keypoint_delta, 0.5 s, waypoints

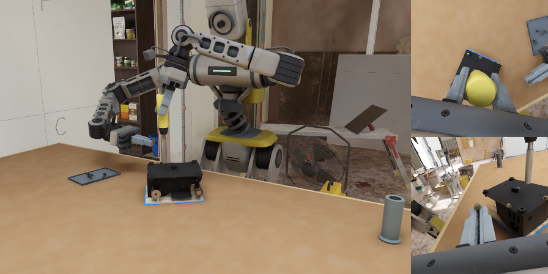R -185 292 1143, 93 16 -34, -35 0 -94, 4. L -126 157 986, -32 94 -11, -34 0 94, 34. Base. Camera 418, 0 23 97, 100 0 0

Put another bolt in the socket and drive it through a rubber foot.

R500501500498499496501499504 L453515494503500490496500509 B500500500
